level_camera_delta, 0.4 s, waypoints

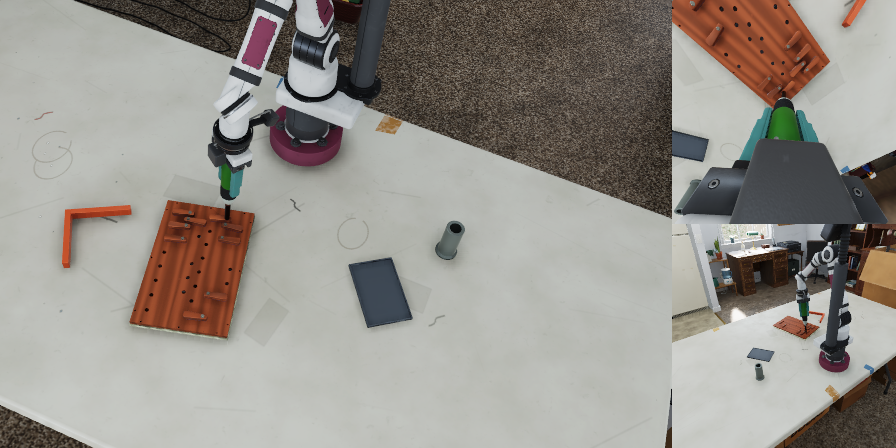R -92 1088 844, -7 99 9, -55 -11 82, 34. Camera 1255, 9 82 57, 99 -11 0

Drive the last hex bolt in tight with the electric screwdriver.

R513503483514500508466
